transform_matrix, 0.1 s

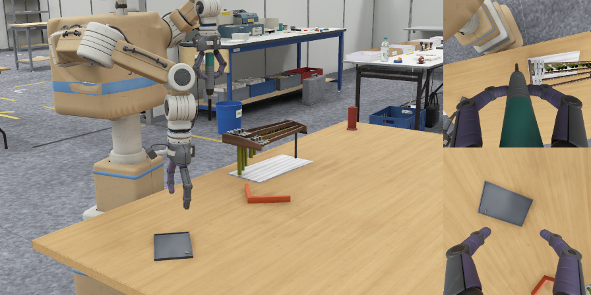R 414 -363 125, -8 1 -100, -77 63 6, 87, tips 0 -55 146, 0 49 147. L 269 121 346, 0 0 -100, 42 91 0, 24, tips 0 22 130, 0 -19 131. Base. Camera 1128 -1555 640, -42 86 -27, 90 43 -3
right matrix: -0.631 -0.772 -0.076 0.414 -0.775 0.632 0.008 -0.363 0.041 0.064 -0.997 0.125; gripper: 0.087; thumb: 0.000 -0.055 0.146; index: 0.000 0.049 0.147
left matrix: -0.908 0.420 0.003 0.269 0.420 0.908 -0.003 0.121 -0.004 -0.002 -1.000 0.346; gripper: 0.024; thumb: 0.000 0.022 0.130; index: 0.000 -0.019 0.131
base: 0.000 0.000 0.000

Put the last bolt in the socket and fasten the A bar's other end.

right matrix: -0.790 -0.612 -0.017 0.437 -0.612 0.791 0.000 -0.383 0.013 0.011 -1.000 0.091; gripper: 0.071; thumb: 0.000 -0.048 0.146; index: 0.000 0.037 0.138
left matrix: -0.908 0.420 0.002 0.269 0.420 0.908 -0.003 0.121 -0.003 -0.002 -1.000 0.347; gripper: 0.009; thumb: 0.000 0.010 0.125; index: 0.000 0.003 0.117
